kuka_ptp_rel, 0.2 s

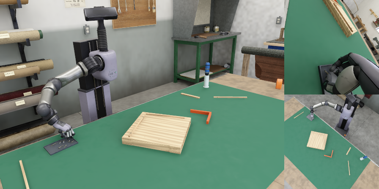R joints 131 113 50 68 -68 -70 -73, 304 -577 6, 0 0 -100, 90 44 0, 3, tips 14 28 91, 15 51 92, 5 37 62, -8 34 56. Torso joints 683. Base. Camera 1268 -1155 654, -56 74 -37, 80 59 -4

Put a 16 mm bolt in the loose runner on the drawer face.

PTP_REL {A1 0.03, A2 -0.04, A3 -0.12, A4 -0.03, A5 0.06, A6 0.08, A7 -0.02}
GRIP(3.1)
